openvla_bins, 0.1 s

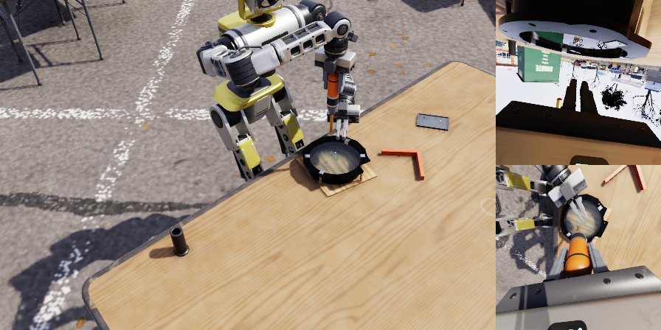R 265 -243 1480, 8 72 69, 85 31 -42, 36. L 319 -101 1637, -19 84 -51, 96 6 -27, 9. Base. Camera 1188, -8 -73 -68

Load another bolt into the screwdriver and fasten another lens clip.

119 132 124 129 139 138 61 130 129 125 140 135 123 22 128 128 128
